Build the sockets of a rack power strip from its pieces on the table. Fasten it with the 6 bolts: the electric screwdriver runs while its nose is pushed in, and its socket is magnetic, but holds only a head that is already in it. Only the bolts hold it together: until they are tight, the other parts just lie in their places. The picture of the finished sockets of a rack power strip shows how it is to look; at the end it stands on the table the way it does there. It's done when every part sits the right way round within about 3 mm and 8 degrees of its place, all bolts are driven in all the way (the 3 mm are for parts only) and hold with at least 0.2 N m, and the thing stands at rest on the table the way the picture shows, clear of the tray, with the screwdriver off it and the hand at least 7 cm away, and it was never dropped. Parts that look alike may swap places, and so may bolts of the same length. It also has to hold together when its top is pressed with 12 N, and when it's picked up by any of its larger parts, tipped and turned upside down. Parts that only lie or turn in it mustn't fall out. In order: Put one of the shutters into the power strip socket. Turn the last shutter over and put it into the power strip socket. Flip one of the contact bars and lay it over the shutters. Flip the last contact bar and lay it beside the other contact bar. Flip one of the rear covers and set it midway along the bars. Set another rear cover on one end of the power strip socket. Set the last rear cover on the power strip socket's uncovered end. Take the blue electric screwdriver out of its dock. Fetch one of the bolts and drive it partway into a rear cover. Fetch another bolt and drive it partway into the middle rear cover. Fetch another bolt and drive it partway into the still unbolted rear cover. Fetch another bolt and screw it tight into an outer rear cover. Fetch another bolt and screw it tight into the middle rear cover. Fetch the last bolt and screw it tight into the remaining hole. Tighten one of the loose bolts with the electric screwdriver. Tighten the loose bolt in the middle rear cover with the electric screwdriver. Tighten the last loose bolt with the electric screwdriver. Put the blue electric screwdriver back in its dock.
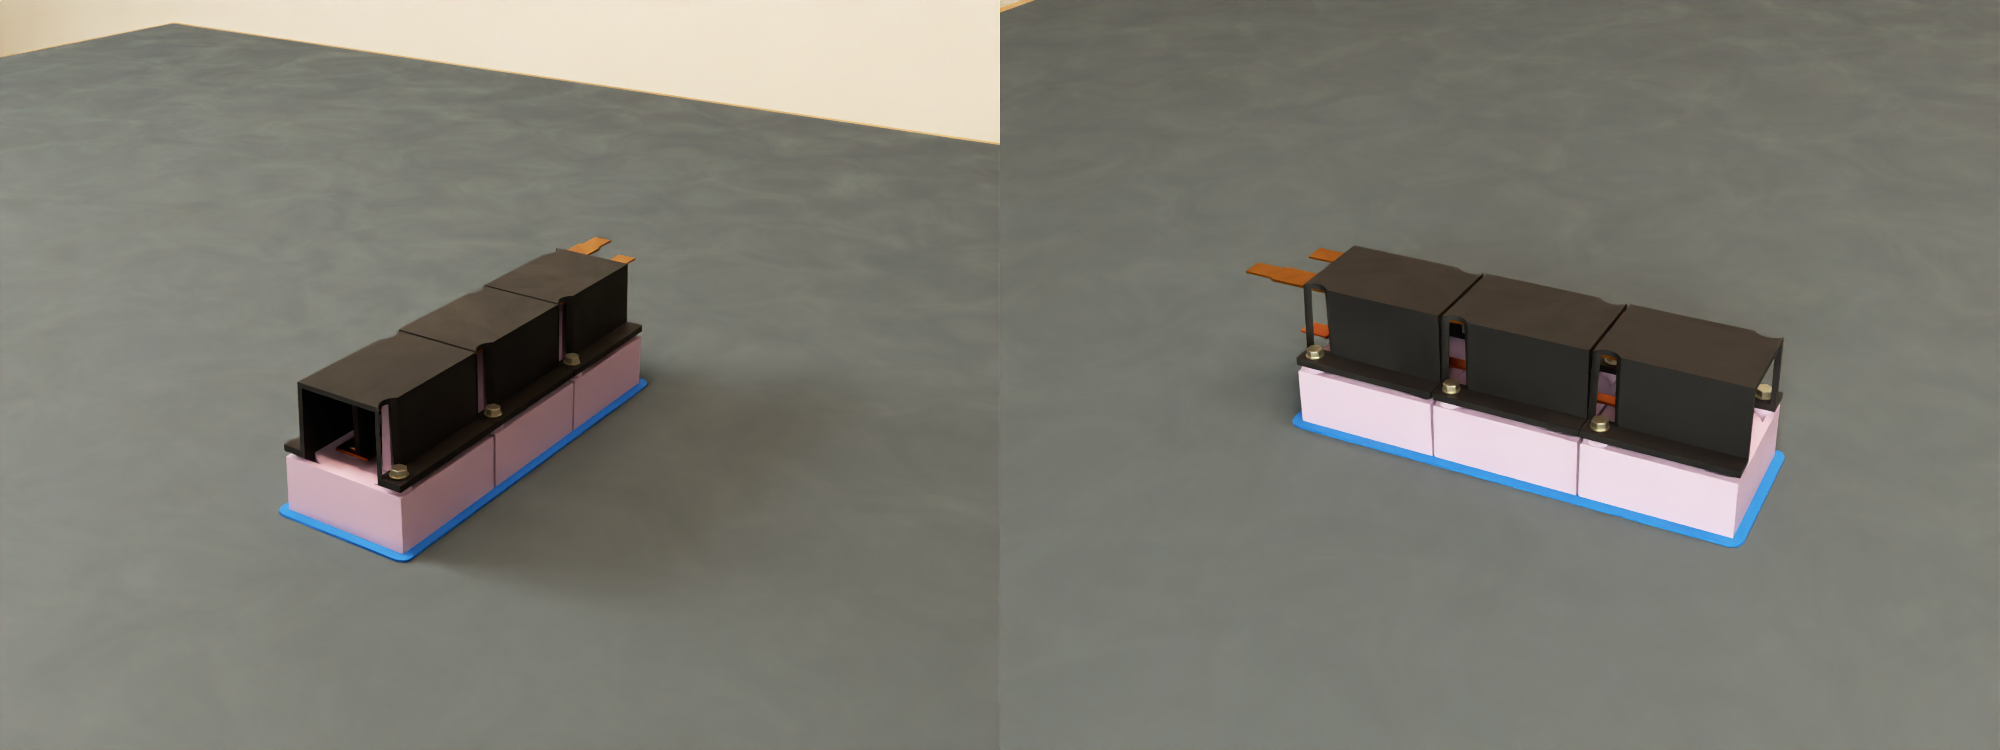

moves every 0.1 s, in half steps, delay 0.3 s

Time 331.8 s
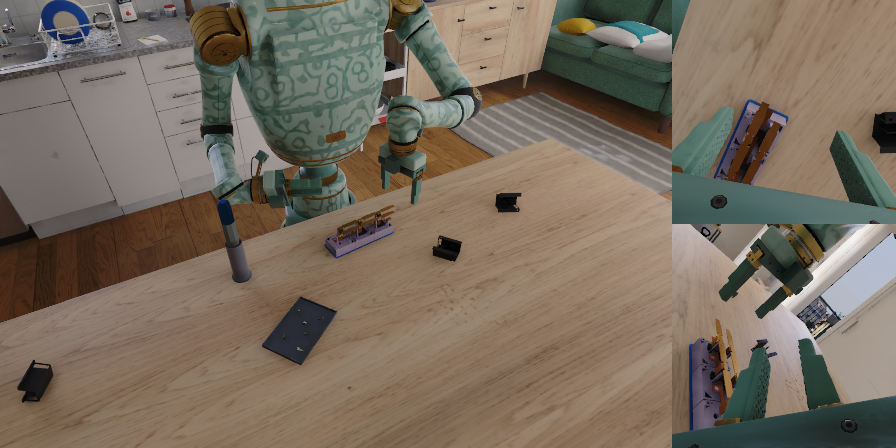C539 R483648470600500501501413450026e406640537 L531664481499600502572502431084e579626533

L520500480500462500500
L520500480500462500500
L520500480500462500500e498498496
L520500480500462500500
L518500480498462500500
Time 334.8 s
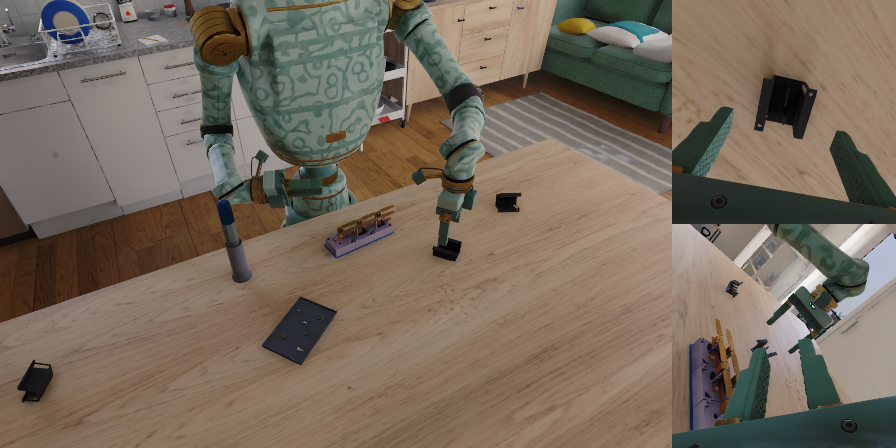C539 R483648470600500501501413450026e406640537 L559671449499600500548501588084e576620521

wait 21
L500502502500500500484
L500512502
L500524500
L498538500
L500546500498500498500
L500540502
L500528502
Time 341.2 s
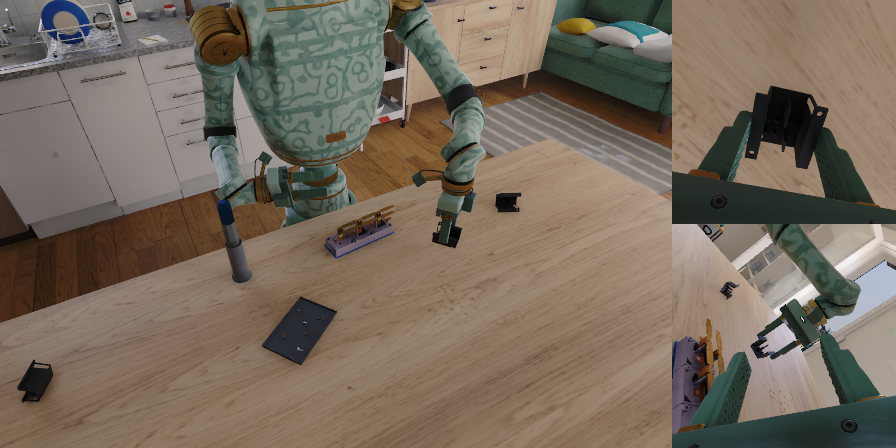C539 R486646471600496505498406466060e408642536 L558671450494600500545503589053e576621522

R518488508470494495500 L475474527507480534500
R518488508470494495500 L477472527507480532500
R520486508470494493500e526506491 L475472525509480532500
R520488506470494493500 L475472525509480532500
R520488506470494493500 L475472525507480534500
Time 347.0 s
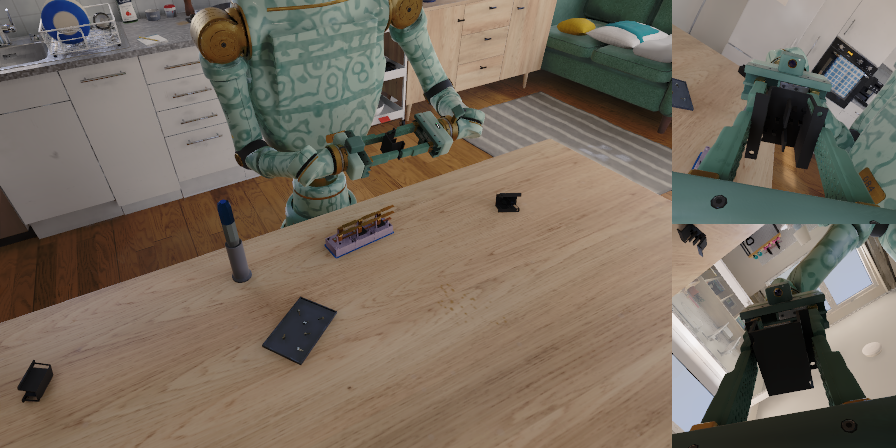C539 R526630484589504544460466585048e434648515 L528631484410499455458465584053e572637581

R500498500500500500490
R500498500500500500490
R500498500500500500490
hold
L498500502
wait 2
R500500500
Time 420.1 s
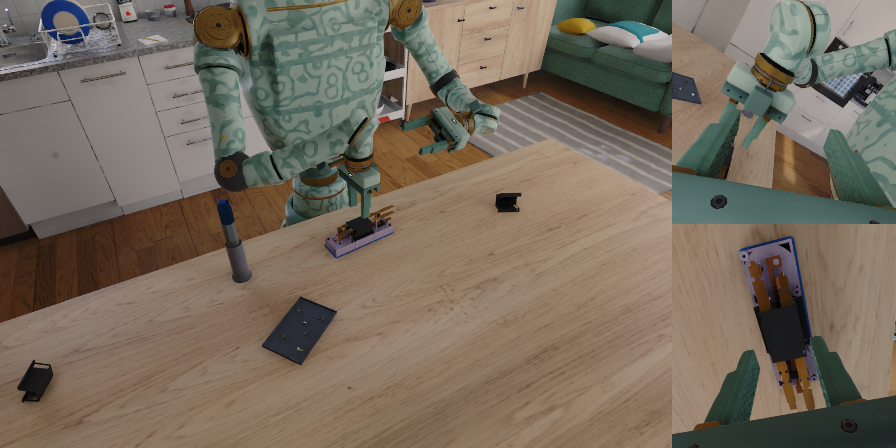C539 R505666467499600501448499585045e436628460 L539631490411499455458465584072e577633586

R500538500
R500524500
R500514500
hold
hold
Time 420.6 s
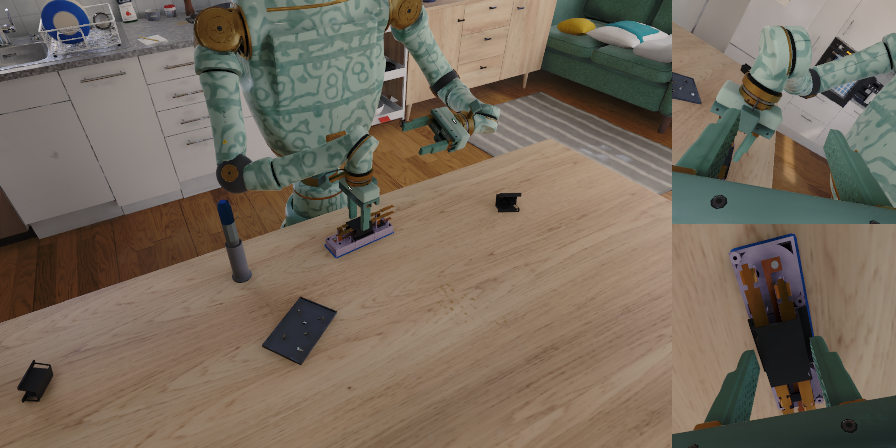C539 R505676467499600501448498585045e434634467 L539631490411499455458465584072e577633586

hold
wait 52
R500500500500500500460
R500500500500500500460
R500500502500500498460
hold
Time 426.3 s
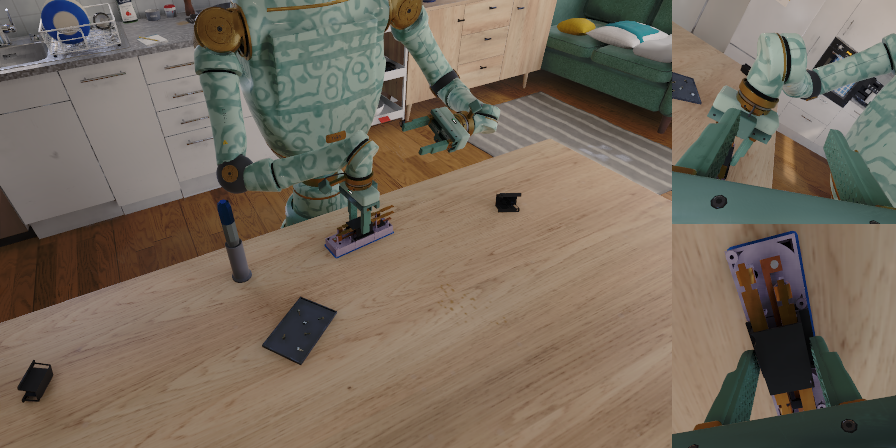C539 R505678467499600501448499585045e434635468 L539631490411499455458465584072e577633586

R498500500500500500500
hold
hold
hold
hold
hold
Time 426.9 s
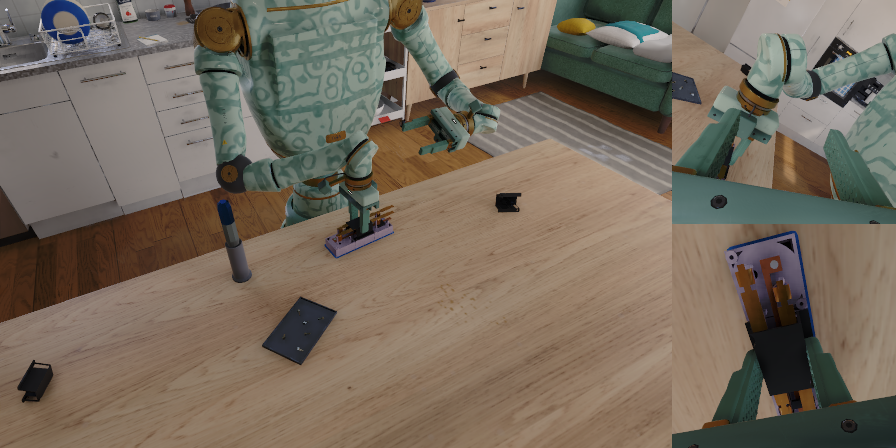C539 R505678467500600501448499585037e434635468 L539631490411499455458465584072e577633586

hold
hold
hold
hold
hold
hold
hold
hold
hold
hold
hold
hold
hold
hold
hold
hold
hold
hold
hold
hold
hold
hold
hold
hold
hold
hold
hold
hold
hold
hold
hold
hold
hold
hold
hold
hold
hold
hold
hold
hold
hold
hold
hold
hold
hold
hold
hold
hold
hold
hold
hold
hold
hold
hold
hold
hold
hold
hold
hold
hold
hold
hold
hold
R500500502
hold
R500500504
hold
hold
R500500500
hold
hold
hold
hold
hold
hold
hold
hold
hold
hold
hold
hold
hold
hold
hold
hold
hold
hold
hold
hold
hold
hold
hold
hold
hold
hold
hold
hold
R500498500
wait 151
R500500500500500500515
R500500500500500500508
hold
hold
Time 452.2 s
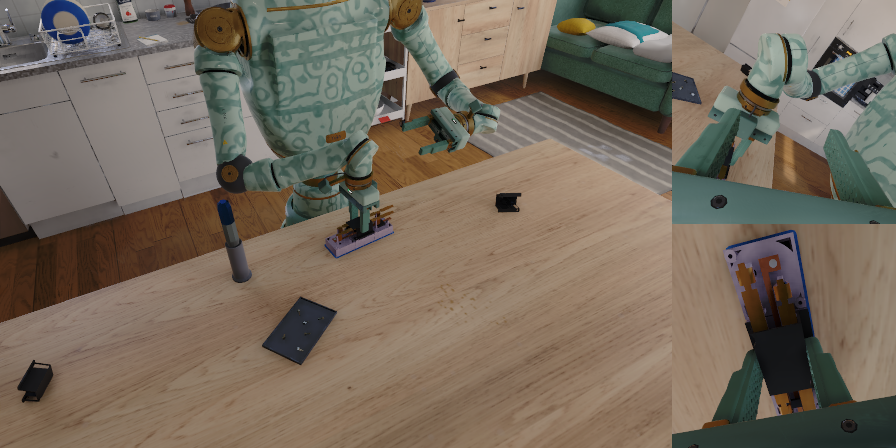C539 R505678467500600501448499585037e434635468 L539631490411499455458465584072e577633586

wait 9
R500498500
R500490502
R500478502
R500458500
R500444500
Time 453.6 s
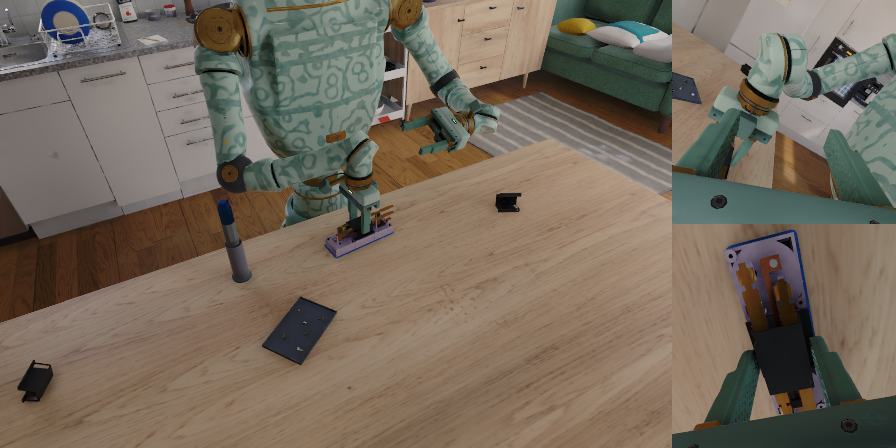C539 R505677467499600501448499585045e434635468 L539631490411499455458465584072e577633586

R498450500e507478474
R498466500
R500484500
R500494500
hold
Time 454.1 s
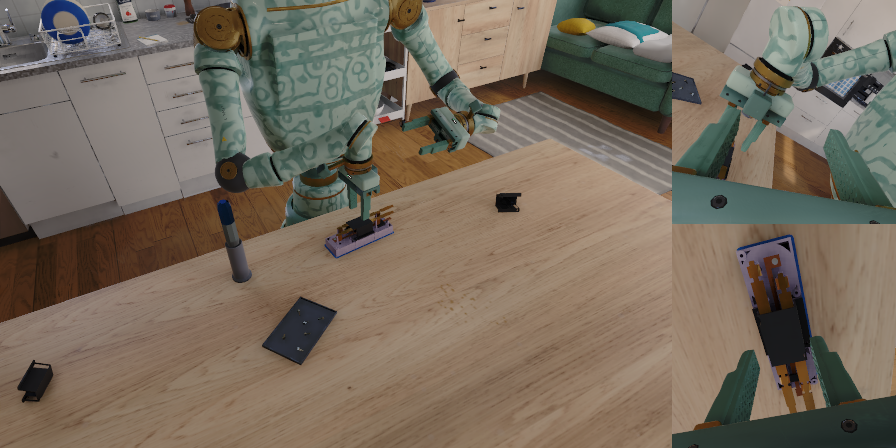C539 R505666467500600500448500585045e435630462 L539631490411499455458465584072e577633586

hold
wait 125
L502500502498500496514
L508504502494502490500
L516508502490504482500
L524512499485504476500
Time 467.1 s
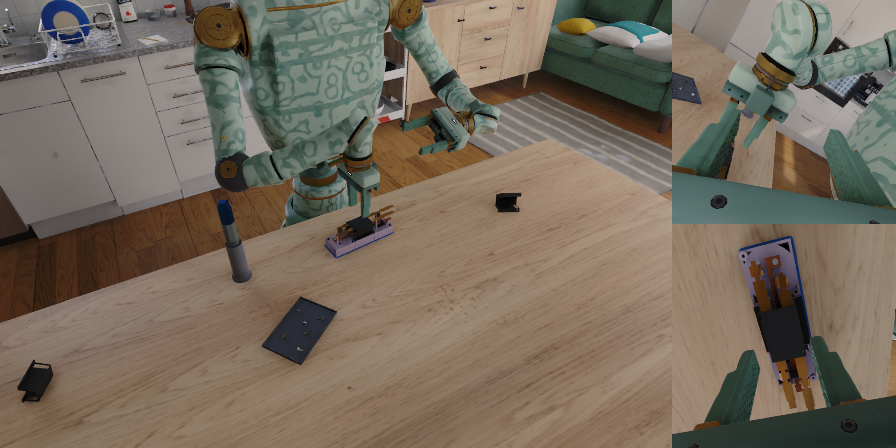C539 R505665467500600501448499585045e436629461 L539631490411500455458465584072e577633586

L528514499483506470500
L528516501481506468500
L528514501481506468500e510494492
L528516501481506468500
L528516501481508470500
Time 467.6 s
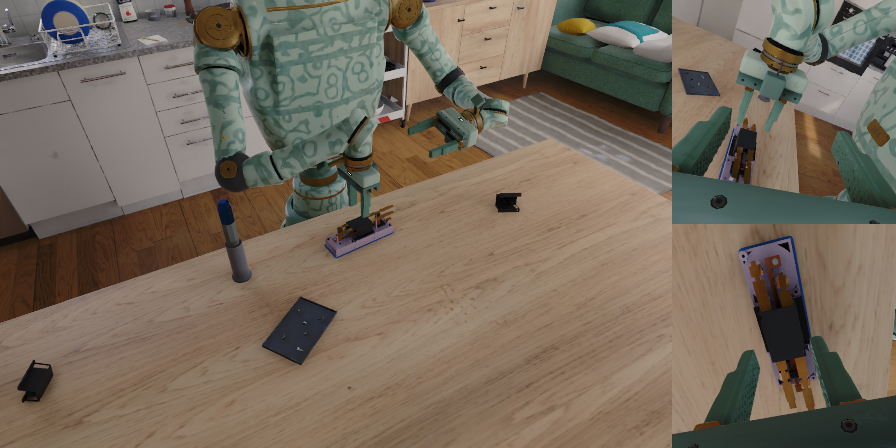C539 R505665467500600501448499585045e436629461 L545634490410513458456485589086e580631585

L530516501481510470500
L530514501483510468500
L530516501483510468500
L530514501481510470500
L530516503483512470500
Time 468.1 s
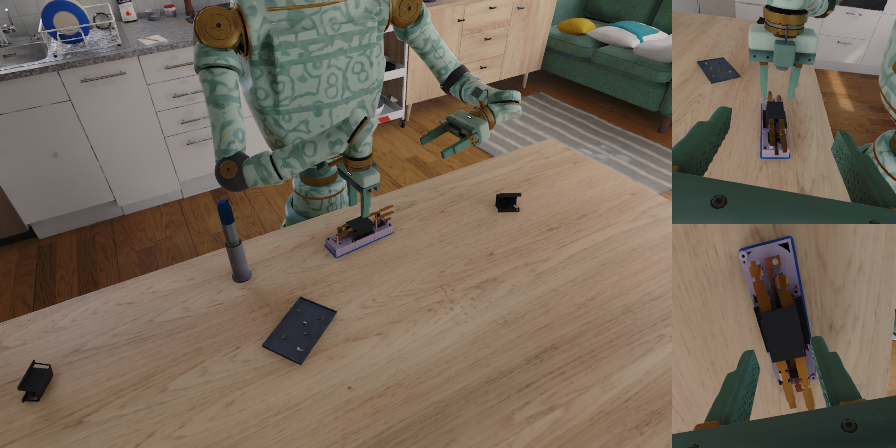C539 R505665467499600501448499585045e436629461 L553638490413531461463513592086e584629583

L530514503485514470500
L530514501485516470500
L530516501485516470500
L530514503485516470500
L530514503485518472500
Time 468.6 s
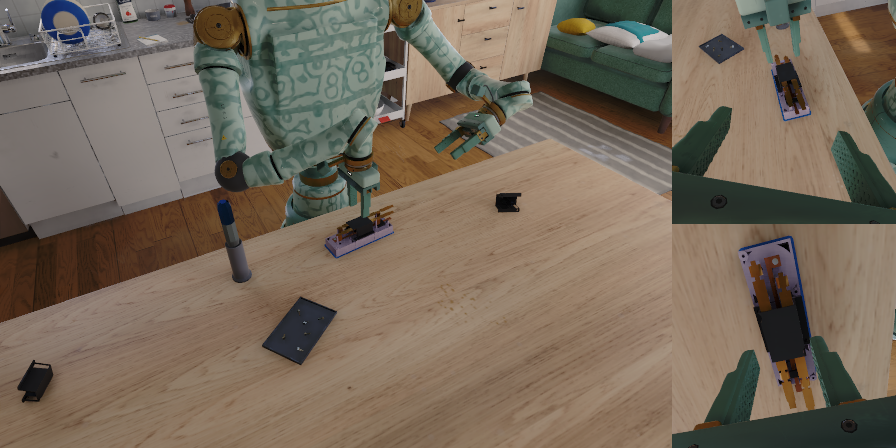C539 R505665467500600501448499585045e436629461 L562642490420549464480536591086e587627581

L532514503485518472500
L532514501487518472500e506500488
L530514501487520472500
L530514501489522472500
L530514503489522472500
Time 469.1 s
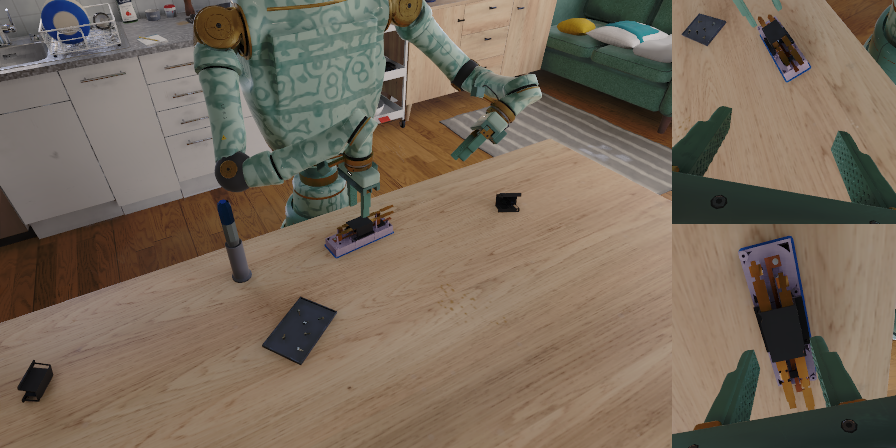C539 R505665467500600501448499585045e436629461 L570646490430564468507550586086e590625578

L532514503489524472500
L532514503491524474500
L534514503493524474500
L532512503493524474500
L532510501493526474500
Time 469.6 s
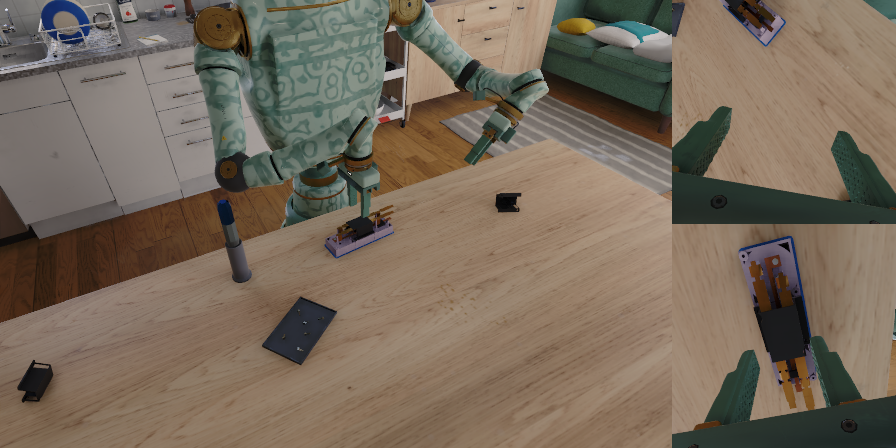C539 R505665467500600501448499585045e436629461 L578649491442578475538553576086e592624575

L530510501493526476500e500500484
L532512503495526476500
L532512503495528476500
L532512501497528476500
L532512501499528476500
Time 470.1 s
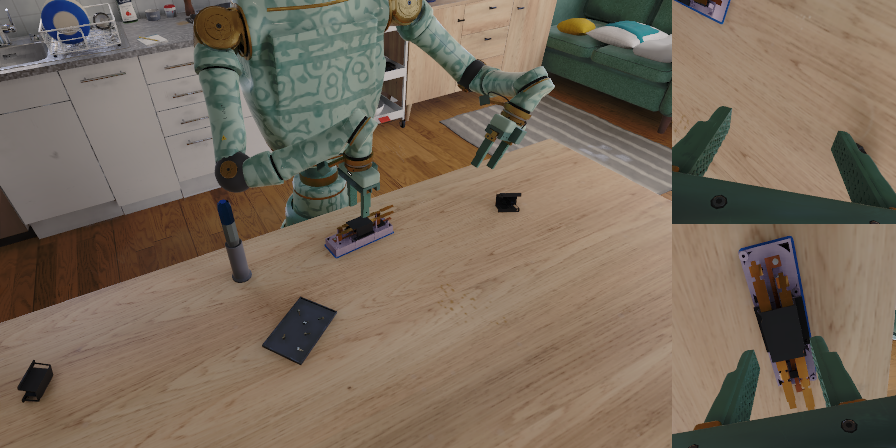C539 R505665467499600501448499585045e436629461 L586653491456588482566545560086e593623571

L532512503500530478500
L532512503500530478500e496506486
L532510503502528478500
L532510503502530480500
L532510503504530480500
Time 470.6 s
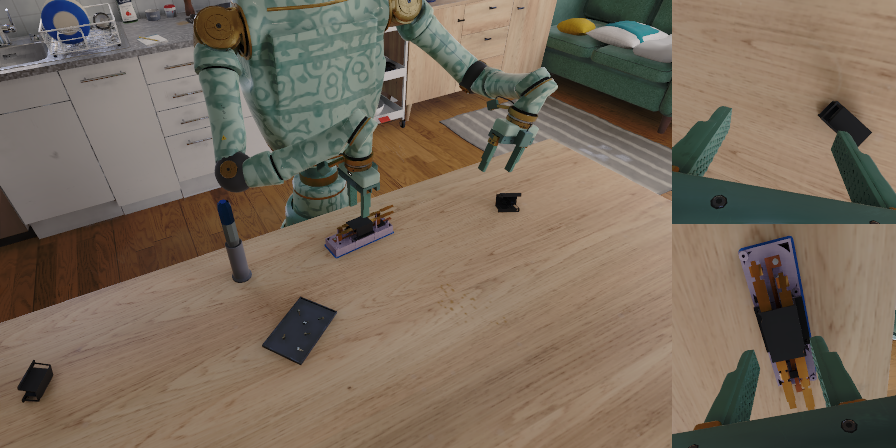C539 R505665467500600501448499585045e436629461 L595656492472596490588529538086e594622568

L532510501504530478500
L532512501504530478500
L530522501502528482500e494506496
L526530501502522484500
L514534502502512490500
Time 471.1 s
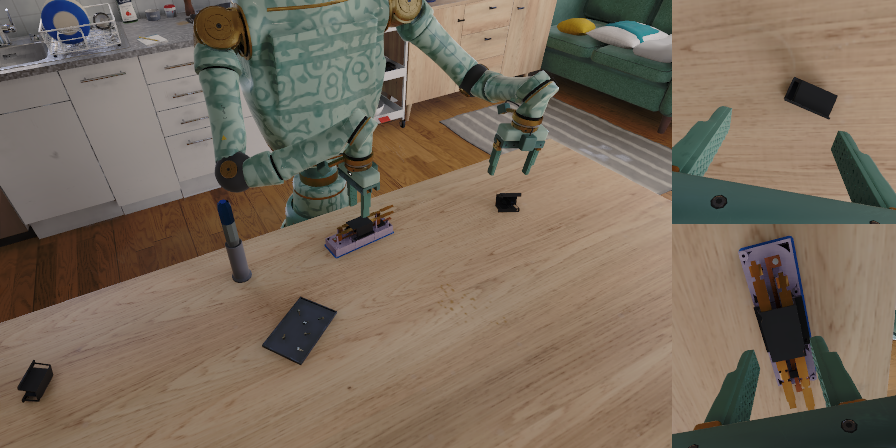C539 R505665467500600501448499585045e436629461 L603660493490599498599510512086e593623564

L504528502
L500514502
hold
hold
hold
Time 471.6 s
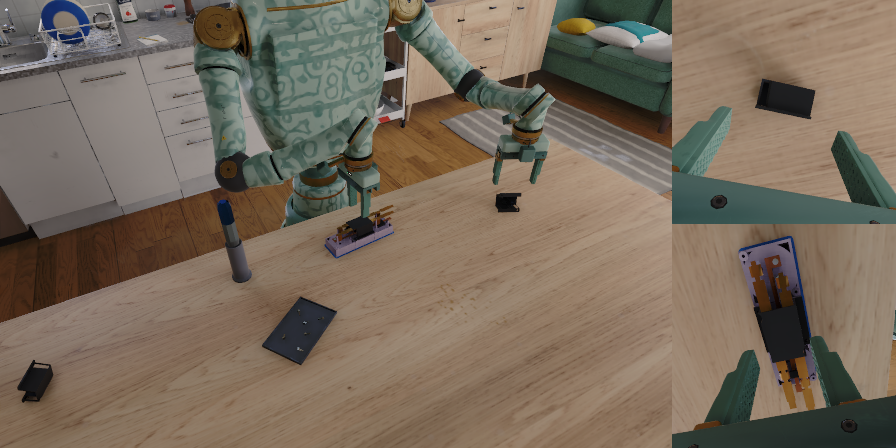C539 R505665467499600501448499585045e436629461 L608667493499600500600501498086e590626563

L500500500
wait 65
L498502500500500500484
L500512500
L500526500
L498538500
L498544500
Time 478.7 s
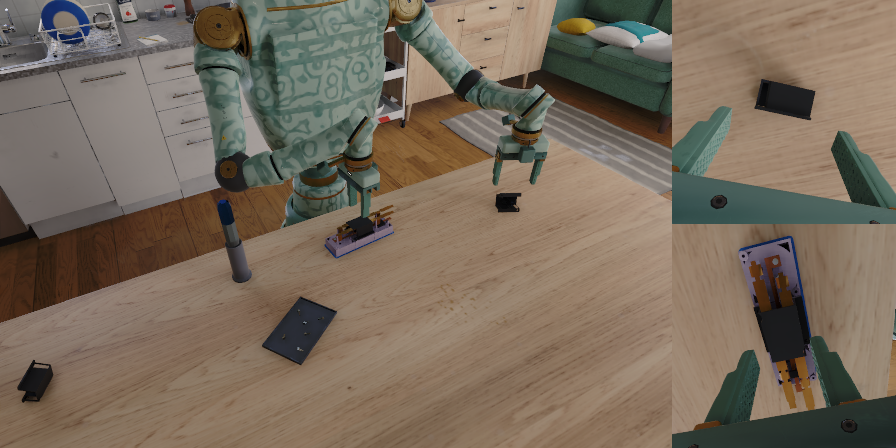C539 R505665467500600501448499585045e436629461 L608668493499600500600501499084e590627563

L500538500
L500528500e484512498
L500518502
L498510502
hold
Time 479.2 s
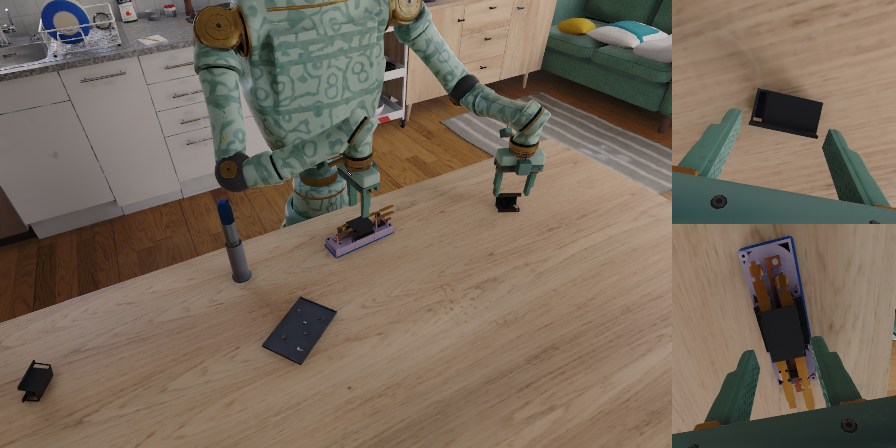C539 R505665467500600501448499585045e436629461 L608678493499600500600501499070e586630562

L500500500
L500500500500500500460
L500498500500500500460
L500498500500500500460
L500498500500500500490
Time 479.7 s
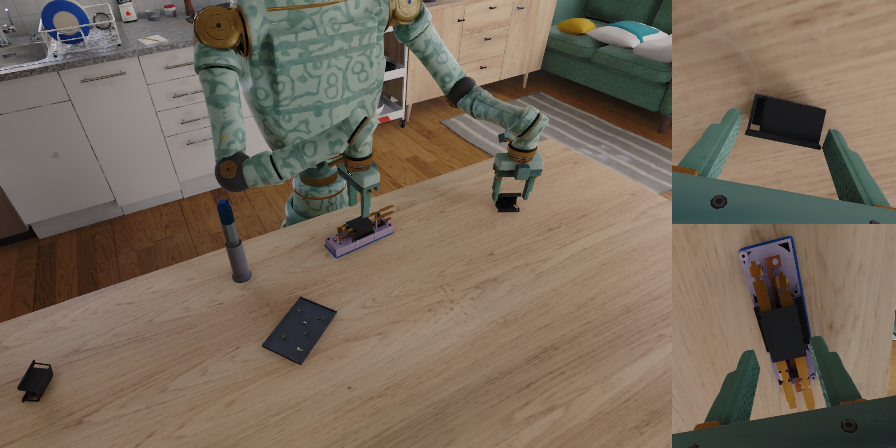C539 R505665467499600501448499585045e436629461 L608680493499600500600501499070e584631562

L500498500500500500490
L500498500500500500490
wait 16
R502498500498500498515 L498494500
R506494498494496496500 L498478502
R512490494488490492500 L496458500500498502500
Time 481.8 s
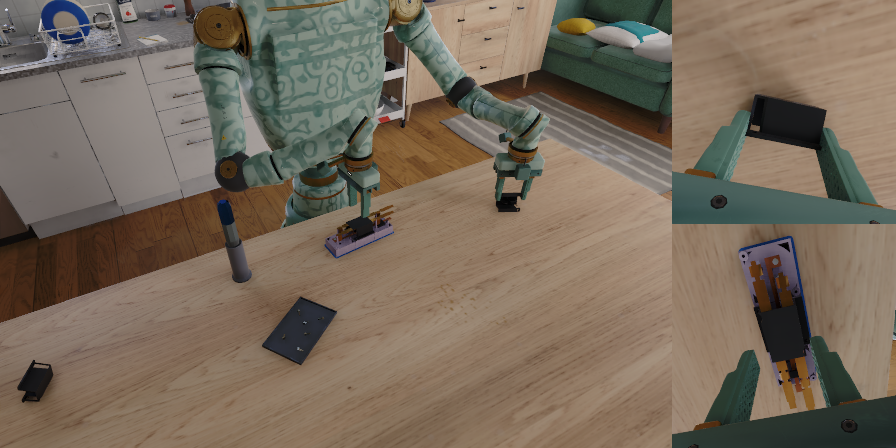C539 R505665467500600501448499585045e436629461 L608680493499600500600501499057e584631562

R518488488484486488500 L490442494502494504500
R522486486480484484500 L476440485508488508500
R524484487478482485500e498516518 L457452471512480514500
R524482487478482485500 L445468459514476520500
R524482487480484484500 L441478455516474520500e525462443
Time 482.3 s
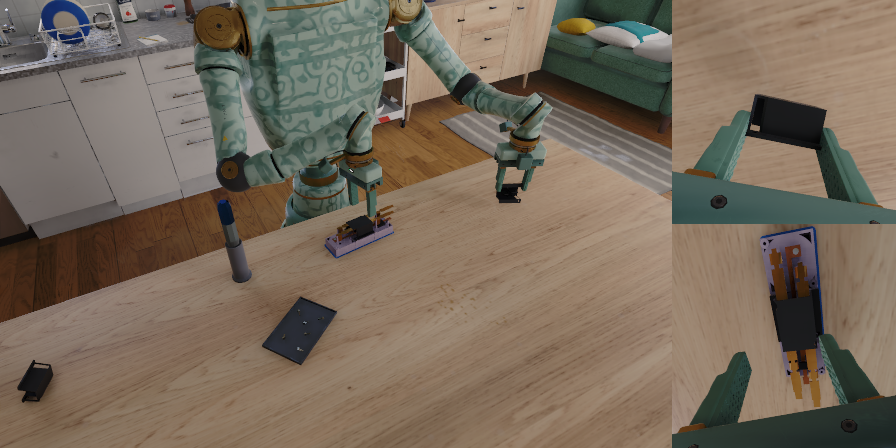C539 R509663465507599491442511581060e436630462 L606670492497600501600503502057e587628562

R522482488480482484500 L441480457516472520500
R522482488478482483500 L441482459516470520500
R524482487478482483500 L439482457514472520500
R524480487480482484500 L437480455514474520500
R524480489480482484500 L437480457514474520500
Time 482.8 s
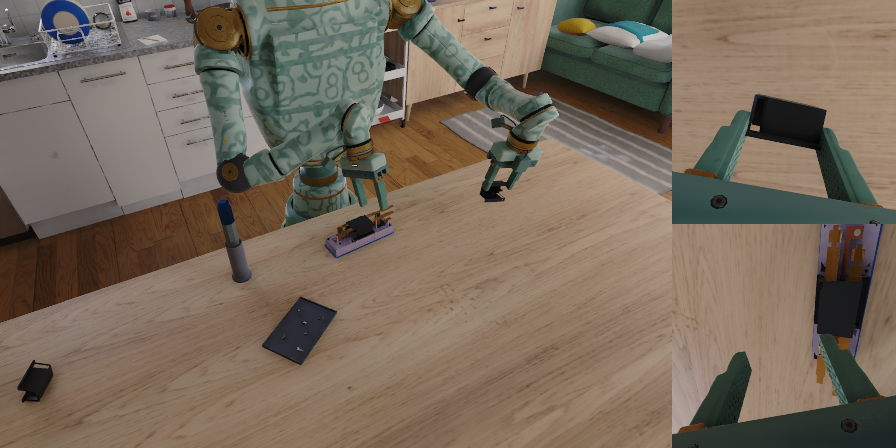C539 R515658462524594475433535565060e435632465 L592663481479597513595517526057e594620548

R524480487480484482500 L437478457516472520500
R522478490480484484500 L437478457516472520500
R522478490478482485500 L437478455514472518500
R522480490478482485500 L441478455514472518500
R524480491480482482500 L441478457514474520500
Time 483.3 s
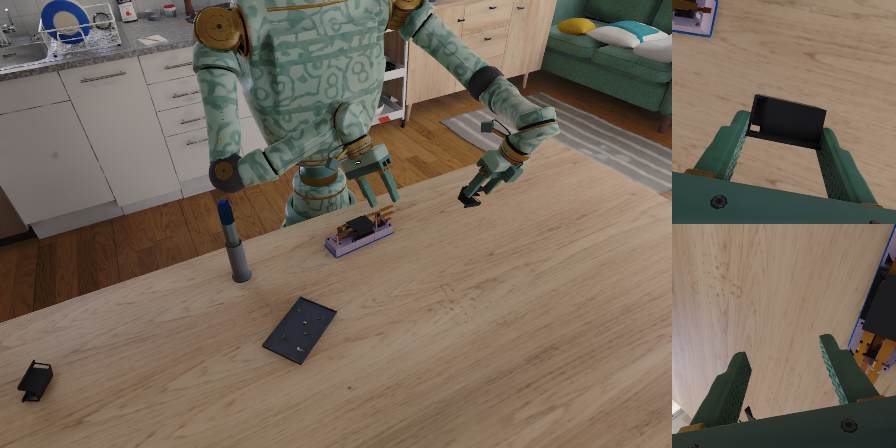C539 R522653459542582462431556545060e432630462 L575658469458589519580527553057e592614534

R524480491480482482500 L439478457514474520500
R522480492480482484500 L439480457514472518500
R522478492480482484500 L441480455514472518500e467502467
R522478494480482484500 L441480455514472520500
R520478494480484484500 L445482457514474518500
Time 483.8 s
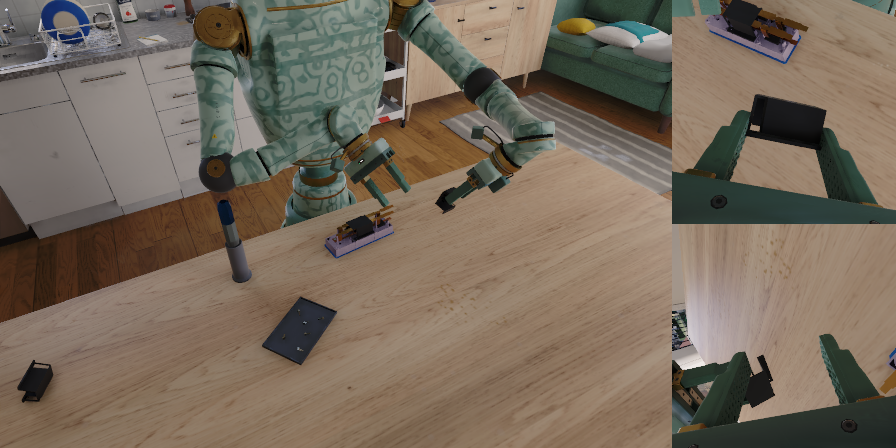C539 R528647456560566456435573521060e428627458 L559653457438577518559530575057e586611522

R516484496486488488500 L459484467510480514500
R510490498492492492500 L474488481506488508500
R504494498496496496500 L488494492
R500498500
L500500500
